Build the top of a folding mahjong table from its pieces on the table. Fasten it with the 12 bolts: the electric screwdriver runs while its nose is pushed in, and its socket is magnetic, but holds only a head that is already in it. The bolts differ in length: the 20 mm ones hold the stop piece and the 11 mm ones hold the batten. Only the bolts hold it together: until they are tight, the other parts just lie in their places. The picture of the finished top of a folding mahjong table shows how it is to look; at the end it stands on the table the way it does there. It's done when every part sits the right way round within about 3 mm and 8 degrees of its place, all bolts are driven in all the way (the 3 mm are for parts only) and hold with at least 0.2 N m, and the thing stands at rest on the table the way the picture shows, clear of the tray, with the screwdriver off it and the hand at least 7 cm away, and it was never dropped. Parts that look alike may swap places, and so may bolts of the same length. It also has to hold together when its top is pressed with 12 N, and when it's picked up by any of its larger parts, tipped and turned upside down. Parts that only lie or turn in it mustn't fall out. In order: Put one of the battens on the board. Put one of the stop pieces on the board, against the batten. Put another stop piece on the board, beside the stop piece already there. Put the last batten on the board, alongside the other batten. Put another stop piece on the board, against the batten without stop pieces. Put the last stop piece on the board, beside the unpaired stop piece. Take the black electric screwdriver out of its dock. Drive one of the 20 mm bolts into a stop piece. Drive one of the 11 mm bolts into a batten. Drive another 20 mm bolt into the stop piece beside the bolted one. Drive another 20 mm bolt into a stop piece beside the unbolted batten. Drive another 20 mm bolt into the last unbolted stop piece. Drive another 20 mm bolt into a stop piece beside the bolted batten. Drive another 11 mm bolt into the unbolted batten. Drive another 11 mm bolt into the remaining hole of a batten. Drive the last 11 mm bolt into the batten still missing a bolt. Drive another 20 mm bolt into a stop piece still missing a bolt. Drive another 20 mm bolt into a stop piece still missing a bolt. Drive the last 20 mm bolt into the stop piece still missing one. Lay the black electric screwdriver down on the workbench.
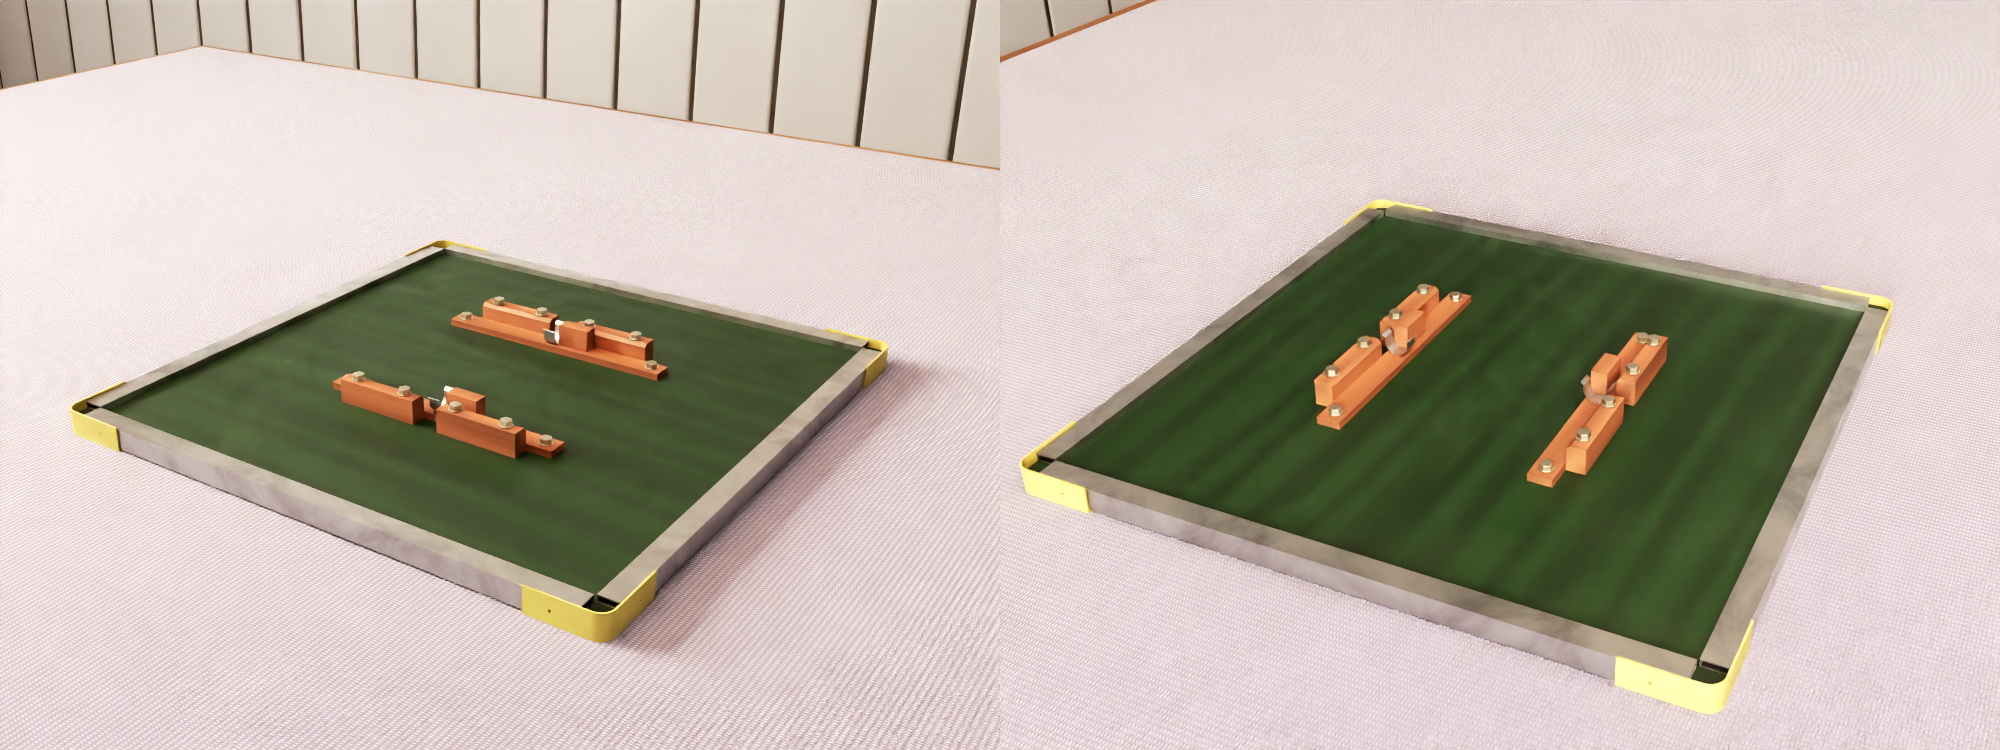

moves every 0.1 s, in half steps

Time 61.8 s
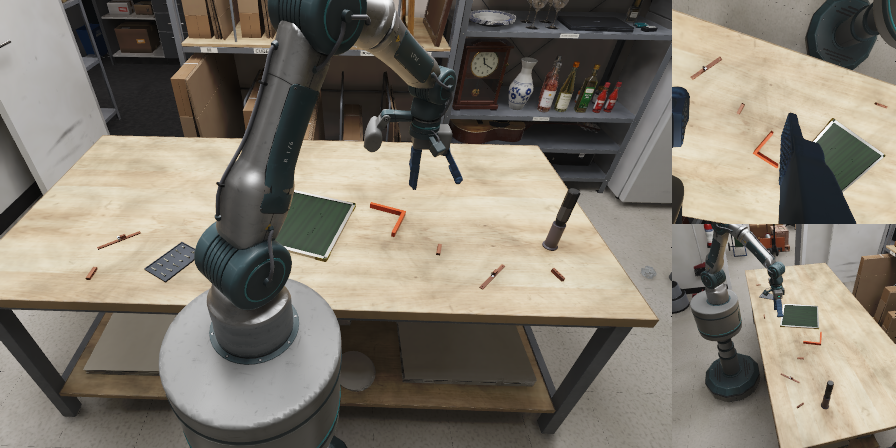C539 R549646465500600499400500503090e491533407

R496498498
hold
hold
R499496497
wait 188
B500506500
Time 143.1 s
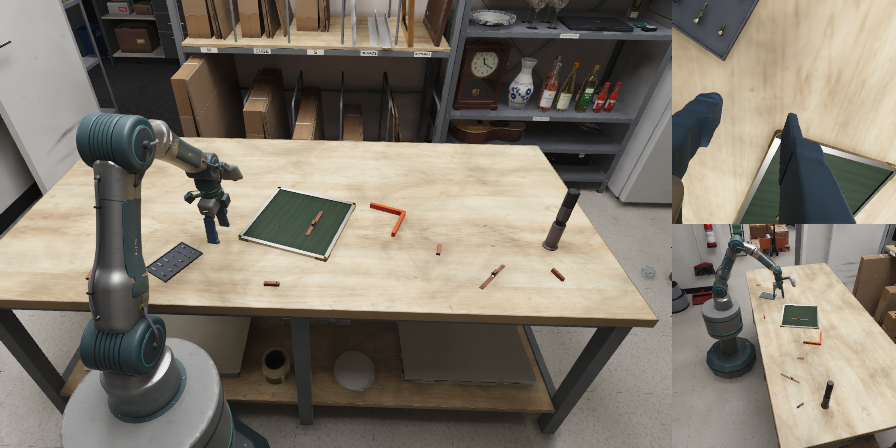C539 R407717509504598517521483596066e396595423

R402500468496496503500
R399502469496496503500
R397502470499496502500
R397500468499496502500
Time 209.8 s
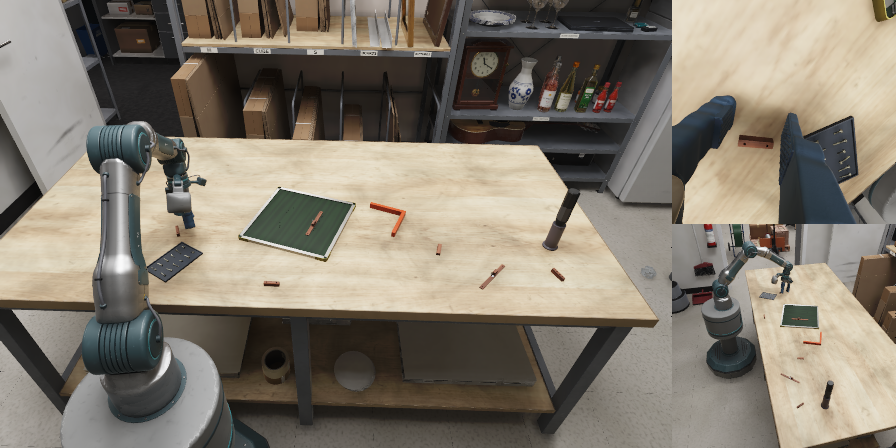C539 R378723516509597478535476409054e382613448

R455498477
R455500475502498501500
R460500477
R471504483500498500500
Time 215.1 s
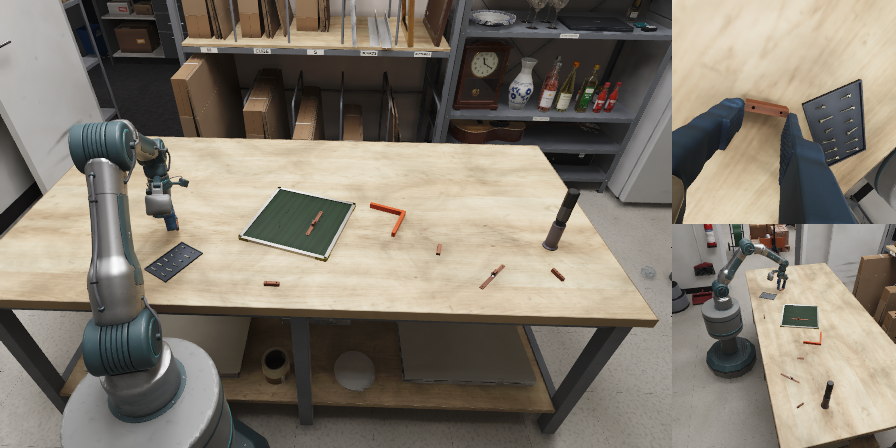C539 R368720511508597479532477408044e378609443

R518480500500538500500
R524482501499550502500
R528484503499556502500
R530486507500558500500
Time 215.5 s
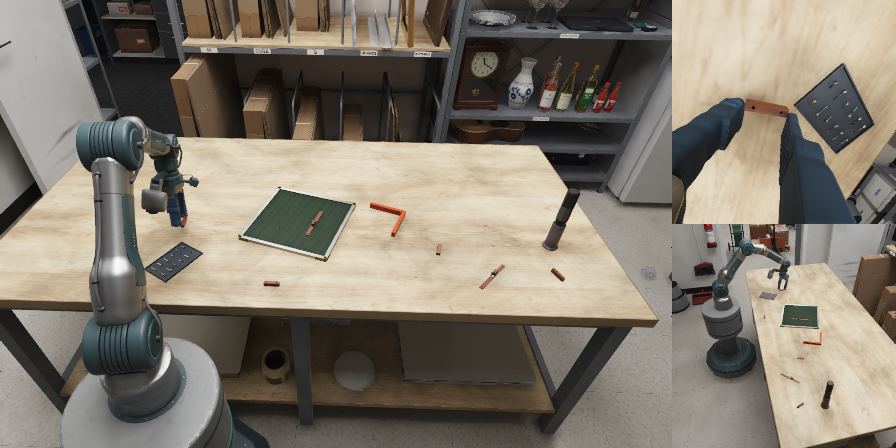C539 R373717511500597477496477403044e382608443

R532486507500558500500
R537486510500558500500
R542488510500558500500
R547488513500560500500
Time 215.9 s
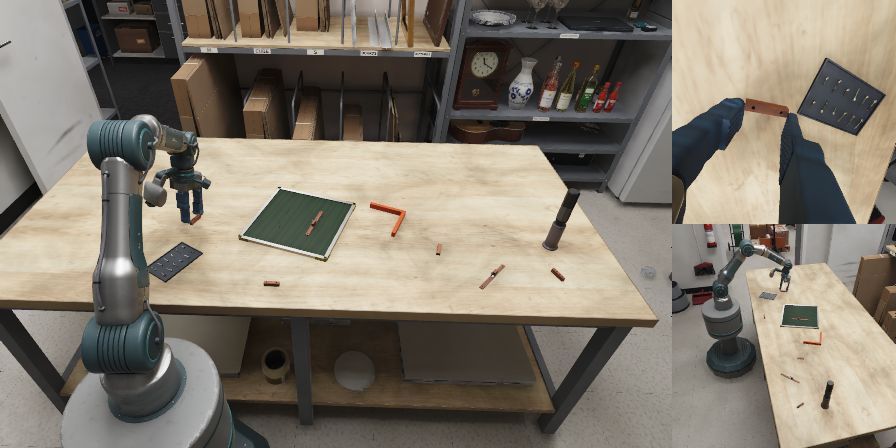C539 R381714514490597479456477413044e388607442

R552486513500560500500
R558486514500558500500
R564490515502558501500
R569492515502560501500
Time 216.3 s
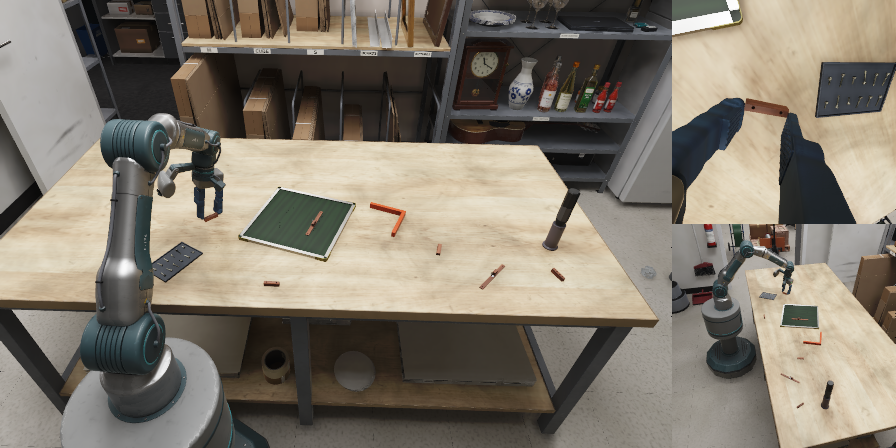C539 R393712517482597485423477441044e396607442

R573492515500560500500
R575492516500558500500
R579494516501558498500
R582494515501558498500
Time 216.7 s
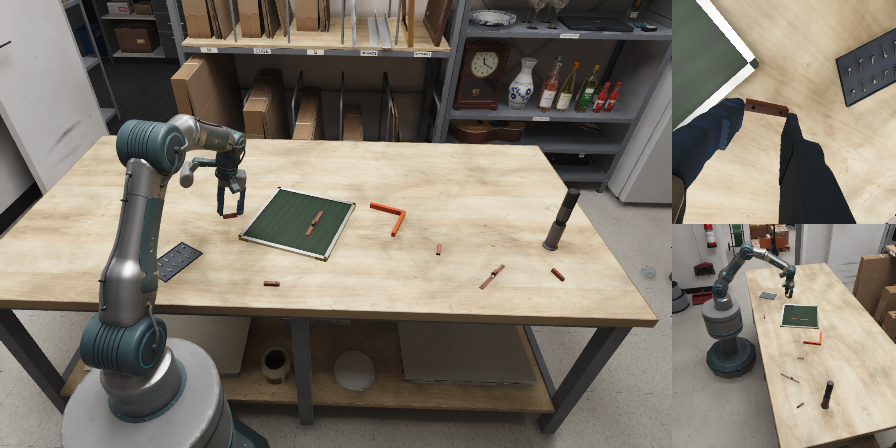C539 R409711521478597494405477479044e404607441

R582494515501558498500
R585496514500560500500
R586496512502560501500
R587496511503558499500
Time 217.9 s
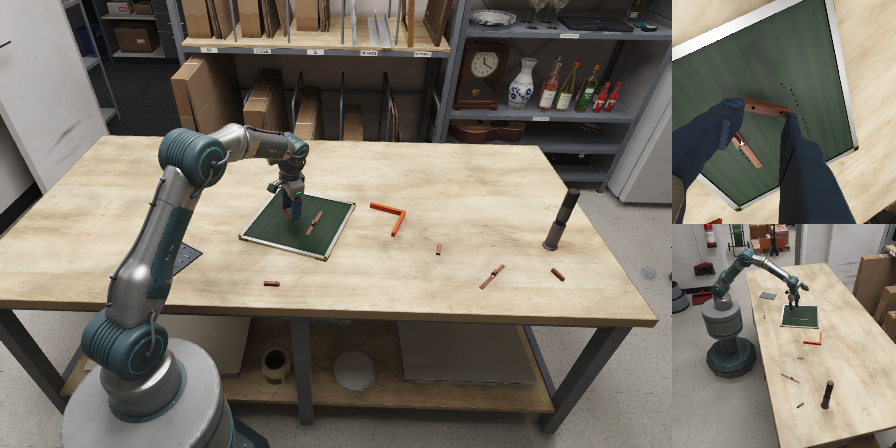C539 R462711527489597520456477587044e425611438

R567502496501558498500
R561502495501560498500
R557504493501560498500
R556506492501558498500
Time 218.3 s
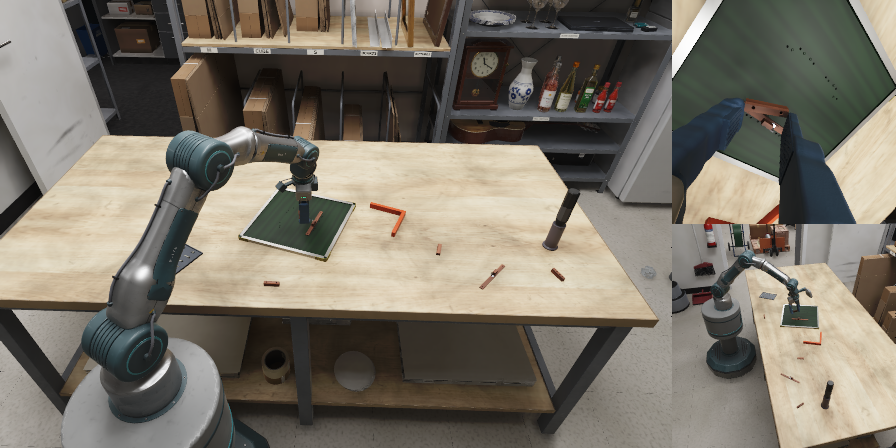C539 R475713526498597523497477597044e428612437

R556508492499556497500
R548512493499550497500
R540516496501542498500
R530522495501528498500
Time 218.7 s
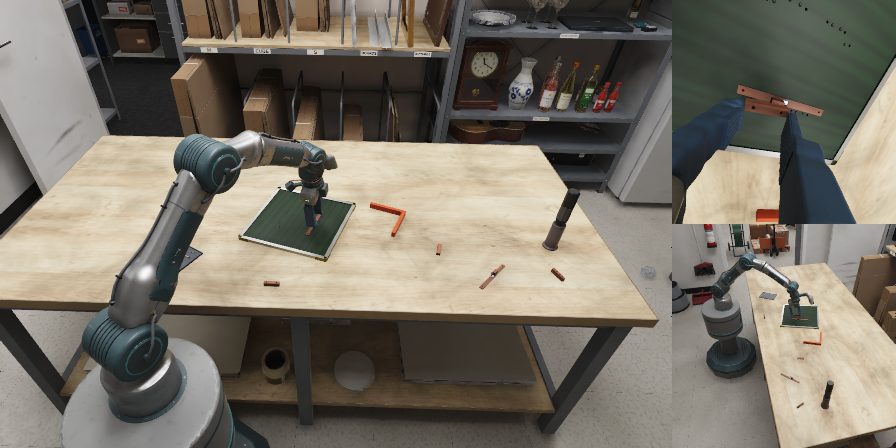C539 R485716526507597522530477593044e431615438

R520526497500514500500
R510524498
R504518497
R499510497501500498500
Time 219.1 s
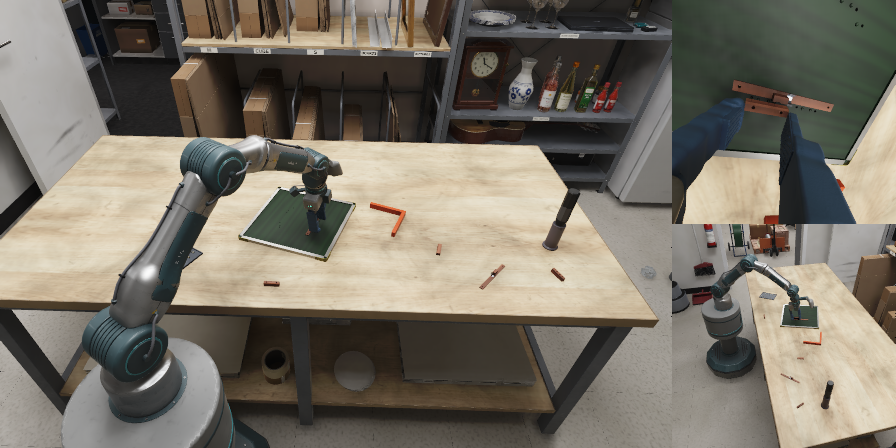C539 R487722525508597522533477592044e433618440

hold
hold
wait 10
R497498496
R498504495
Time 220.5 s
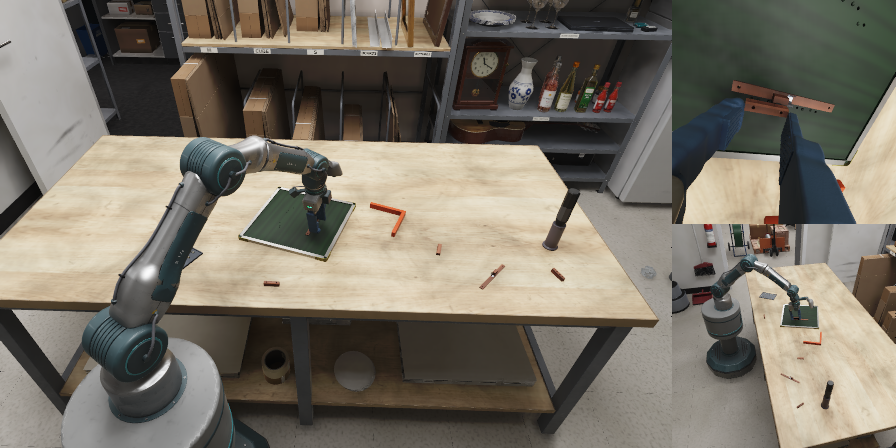C539 R487722525508597522533477592044e433618440

R499508493
R498510495
R497508496
R498506499
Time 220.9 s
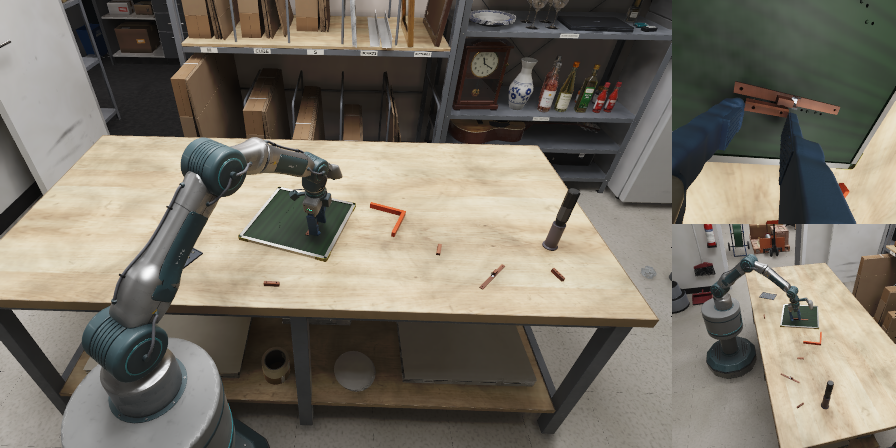C539 R487724525508597522533477592044e434618440

R498502499
R498500499500502500500
R496498498
R496498500
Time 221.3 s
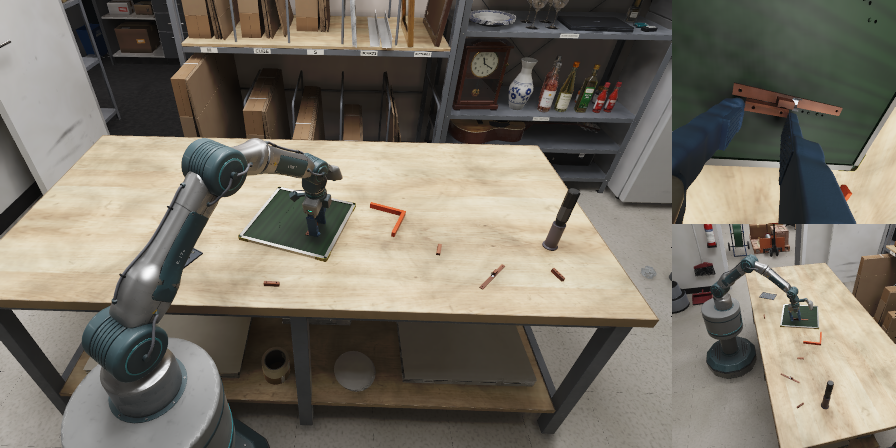C539 R487725525508597522534477591044e434619440

R496498500
R496498498
R498500499
hold
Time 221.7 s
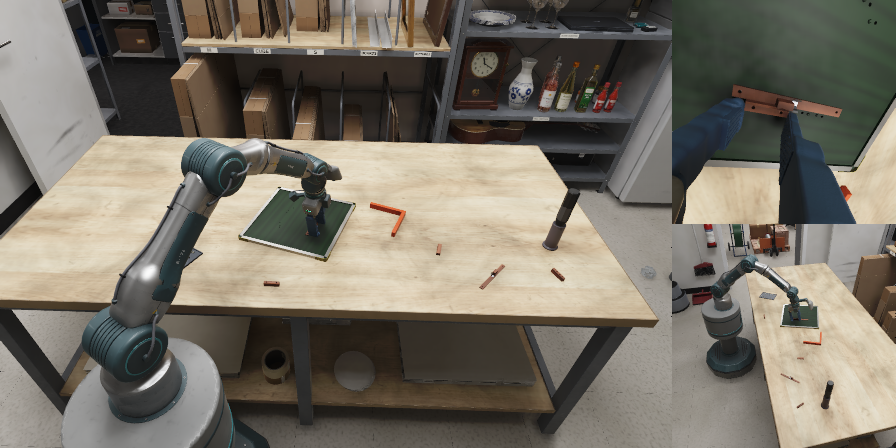C539 R487725525508597522533477591044e434619440

R499502497
hold
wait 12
R498500499500498500514
R498500499500498500505
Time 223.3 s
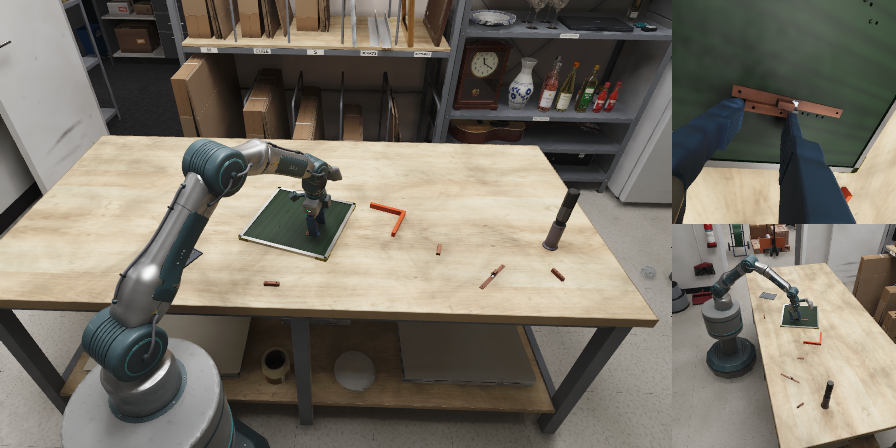C539 R487726525508597521533477592048e434619441

hold
R497498496
hold
hold
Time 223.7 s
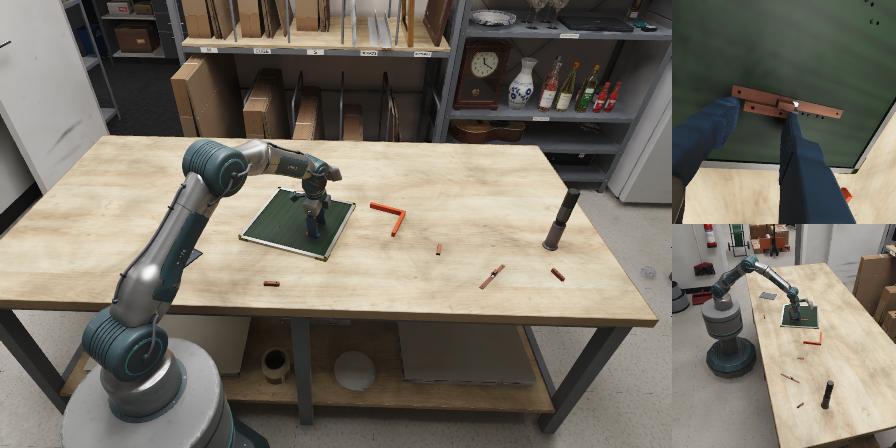C539 R487726525508597522533477592049e434619441

hold
R498492499
R498486499
R498474499
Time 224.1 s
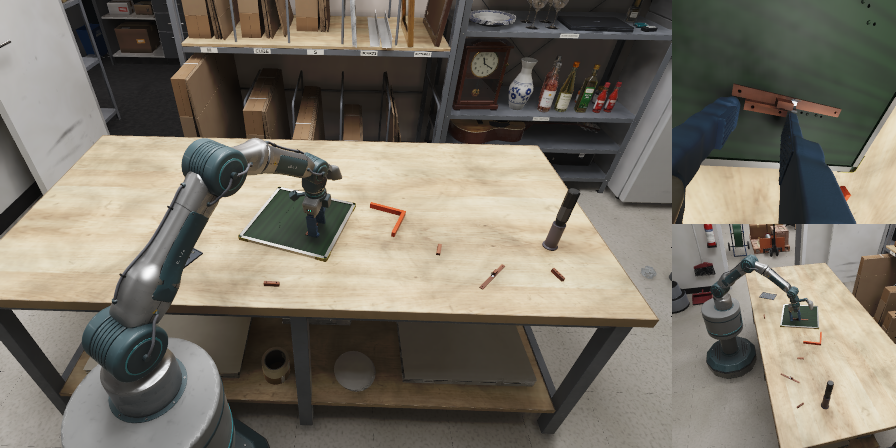C539 R487725525508597522533477592049e434619440

R498468499
R498466499
R500472500
hold
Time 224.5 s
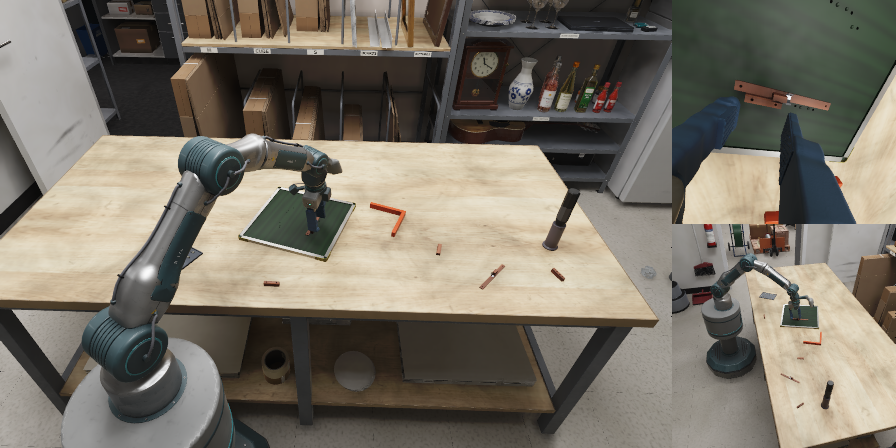C539 R487719525508597522533477592049e433617439

R499494497
hold
hold
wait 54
R498492499
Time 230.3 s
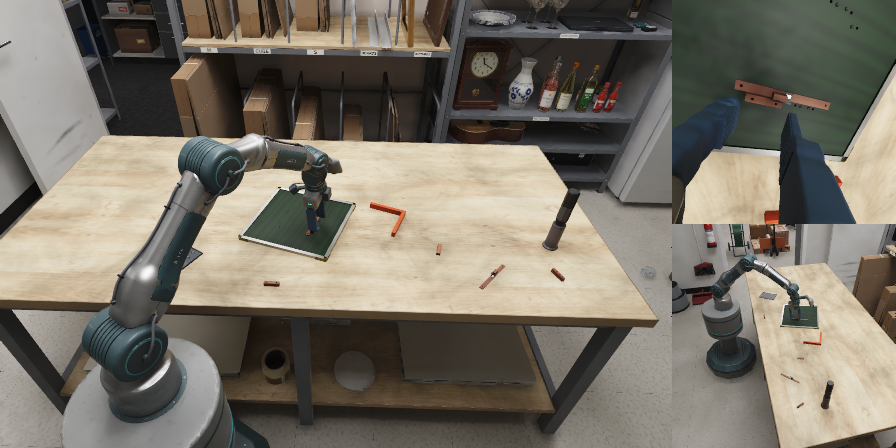C539 R487719525508597522533477592049e433617439

R497480496500502500500
R492470489500508500500
R485474472498526499500
R477486452497546501517
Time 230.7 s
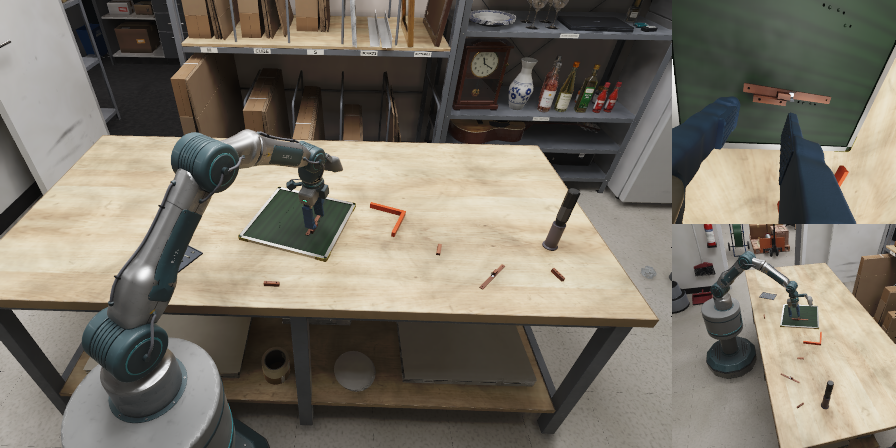C539 R486715523510597520541478589049e431613437

R468496432496560503500
R459504418495564504500
R450508414494562504500
R446510412494558504500
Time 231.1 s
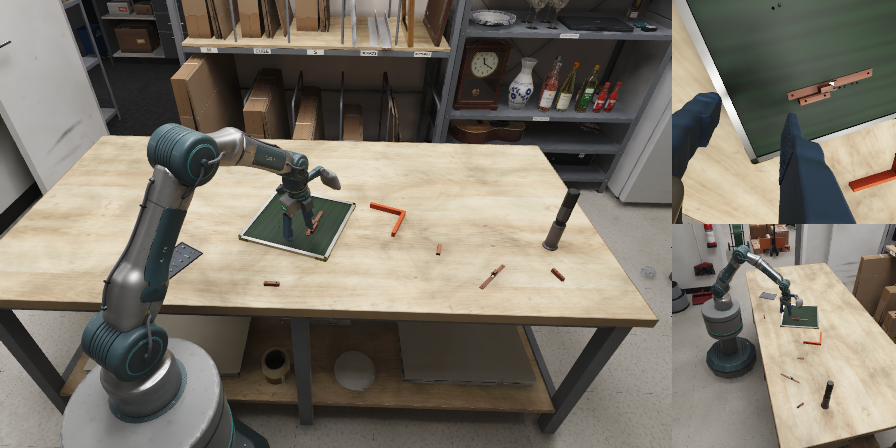C539 R477716505515598511579481559066e424605429

R447510410496554503500
R450510409498552504500
R452512410497554505500
R453512415497556505500
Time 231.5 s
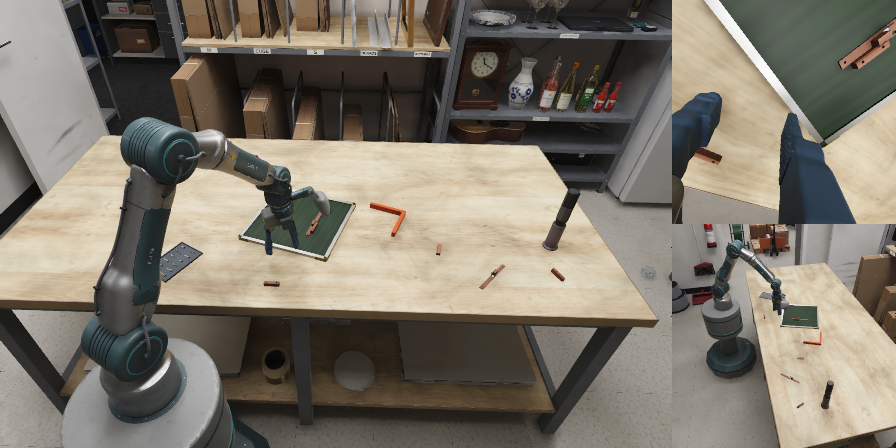C539 R466719486516599504596484524066e417597420

R457512426497556505500
R465512437497548505500
R477514452498532504500
R486514466496518503500
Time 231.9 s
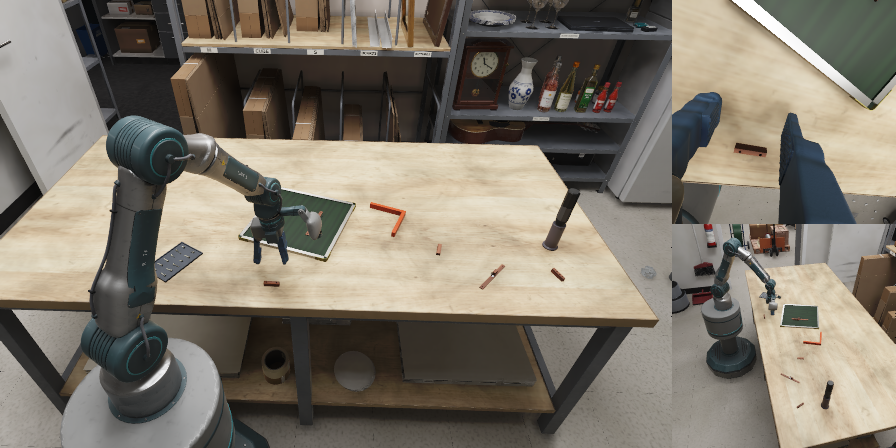C539 R460722475514599499599486494066e414594415

R491514478
R496510487
R499504493
hold
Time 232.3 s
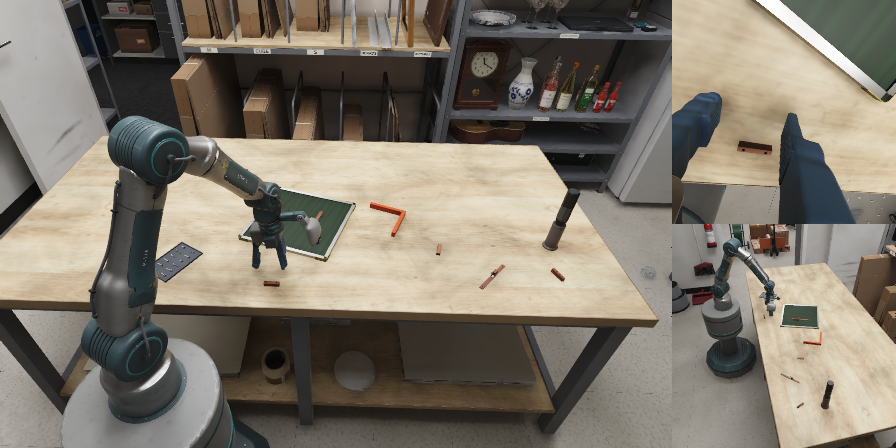C539 R460724472513599498599487493066e414594415

hold
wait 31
R498496499
R498488499
R498480499
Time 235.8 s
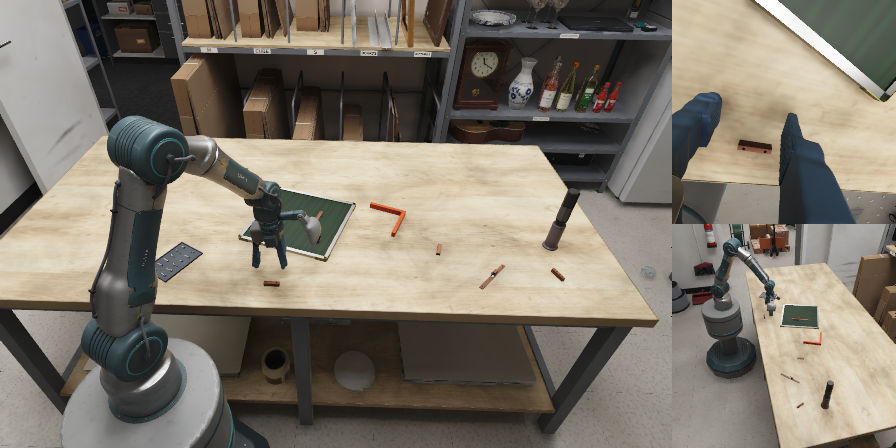C539 R460723472513599498599487493066e414594415

R499472497
R498468499
R496470498
R496476498
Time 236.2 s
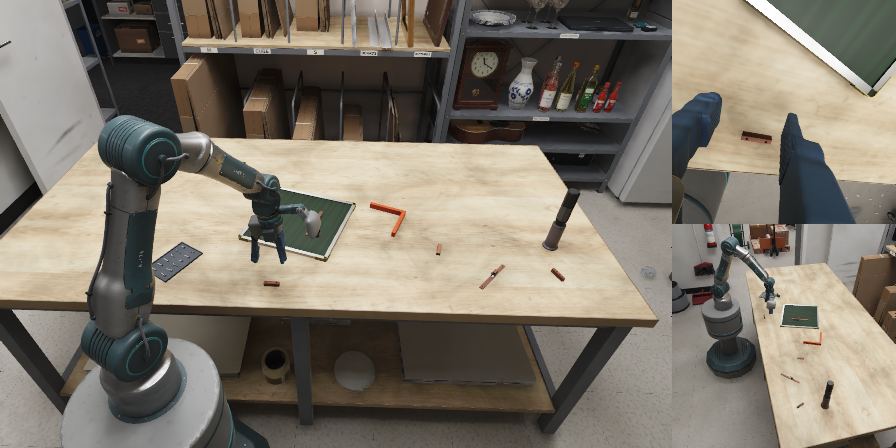C539 R460717472513599498599486493066e412592412

R498486499
hold
hold
hold
hold
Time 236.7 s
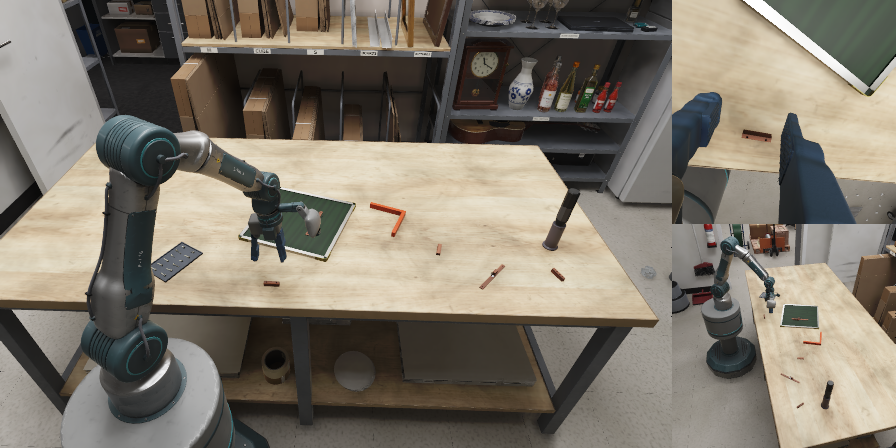C539 R460716472513599498599487493066e412592411

B500498500
B500493500
B500484500
B500474500
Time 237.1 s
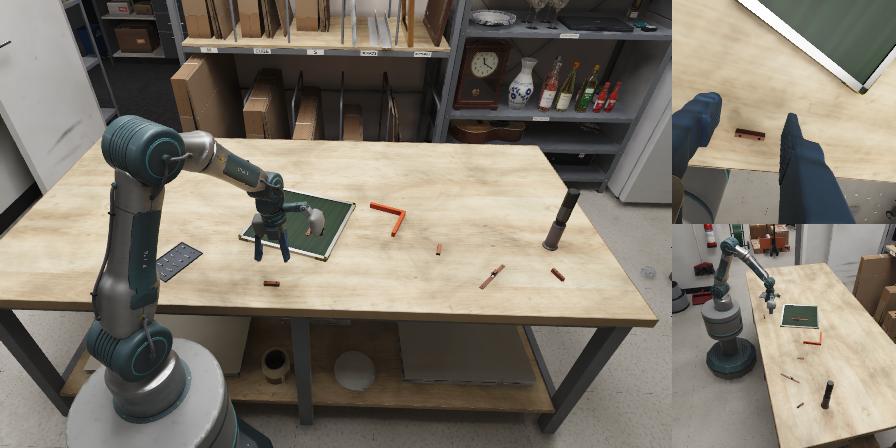C539 R464716472514599498599486493066e415592411

B500465500
B500458500
B499450500
B499443500
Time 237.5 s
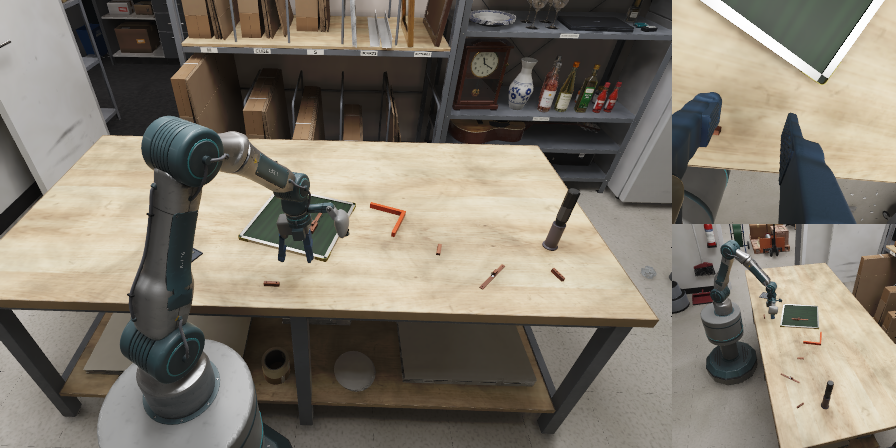C539 R483716472514599498599486493066e432592411

B500438499
B500434499
B499430500
R499496497 B499428500
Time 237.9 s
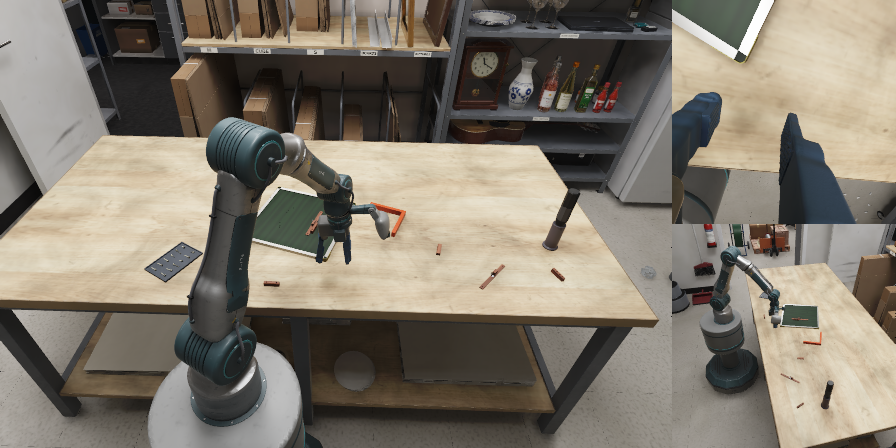C539 R511716470513599498599486493066e459592410

B500428499
B500428499
B500430500
B499433500
